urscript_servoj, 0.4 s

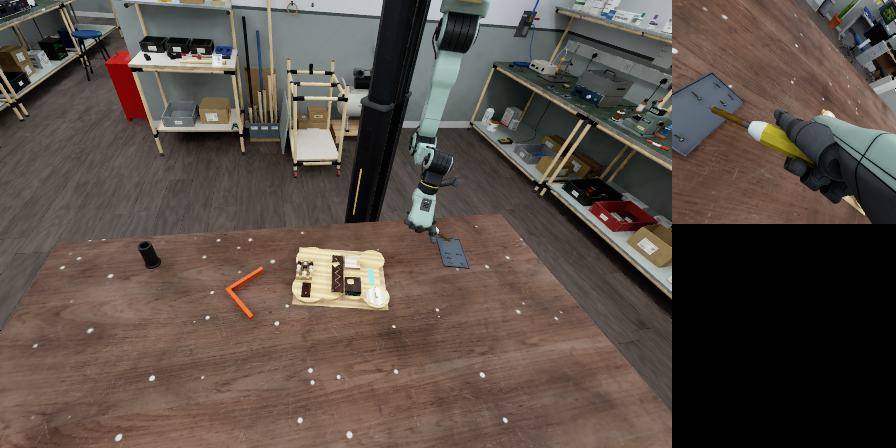R joints 64 -2 117 -8 -97 -9, 231 -357 847, -32 20 -93, 44 -83 -33, 0, tips 80 114 95, 28 41 85, 7 39 69, -16 37 60. Torso joints 686. Base. Camera 407 -1215 1592, -37 64 -68, 82 57 9
servoj([1.1132, -0.0344, 2.0478, -0.1397, -1.6975, -0.1651])
rq_move(255)
set_thumb([0.080, 0.114, 0.095])
set_index([0.028, 0.041, 0.085])
set_middle([0.007, 0.039, 0.069])
set_ring([-0.016, 0.037, 0.060])
set_torso([0.686])
set_base([0.000, 0.000, 0.0000])

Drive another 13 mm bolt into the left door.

servoj([1.0645, 0.0664, 2.0873, -0.4591, -1.7819, -0.3151])
set_thumb([0.079, 0.114, 0.096])
set_index([0.028, 0.041, 0.082])
set_middle([0.006, 0.042, 0.068])
set_ring([-0.016, 0.042, 0.058])
set_base([0.000, 0.000, -0.0004])
